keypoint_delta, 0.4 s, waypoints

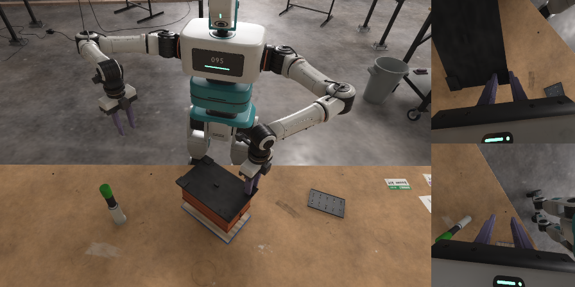R -334 729 771, 0 100 0, 64 0 77, 42. L 144 809 556, -1 100 0, 64 0 77, 31. Base. Camera 1767, 1 72 69, 100 -2 0

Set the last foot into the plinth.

R500500500 L500504500480500477519500524 B500500500
